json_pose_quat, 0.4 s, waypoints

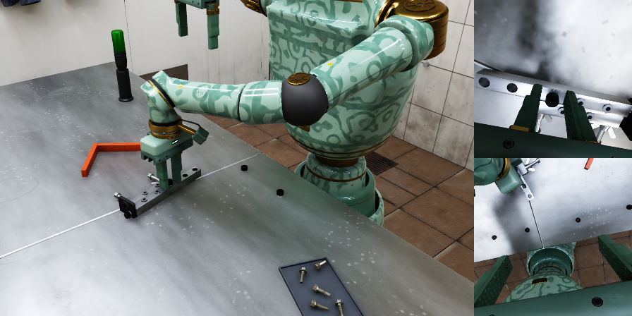R 397 -107 314, -1 0 -100, 0 -100 0, 110. L 540 -23 34, 0 0 -100, 97 25 0, 29. Base. Camera 951 760 613, -52 -68 -51, -79 61 0
{"right": {"position": [0.397, -0.107, 0.314], "rotation": [0.002, 1.000, 0.000, -0.004], "gripper": 0.110}, "left": {"position": [0.540, -0.023, 0.034], "rotation": [0.001, 0.614, 0.789, 0.001], "gripper": 0.029}, "base": [0.000, 0.000, 0.000]}

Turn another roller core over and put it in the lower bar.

{"right": {"position": [0.382, -0.183, 0.241], "rotation": [0.001, 0.973, -0.230, -0.003]}, "left": {"position": [0.536, -0.020, 0.073], "rotation": [-0.016, 0.511, 0.860, 0.009], "gripper": 0.022}}
